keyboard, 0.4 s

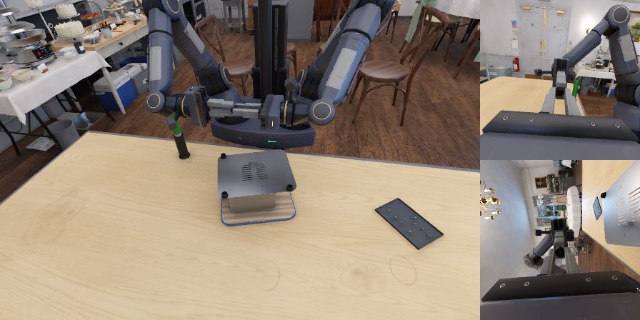R -60 358 627, 97 0 -26, 0 100 0, 18. L -35 358 619, -97 0 26, 26 0 97, 17. Camera 657, -6 66 75, 100 8 0

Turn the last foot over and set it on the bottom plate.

R> w1 z12 L> r1 x6
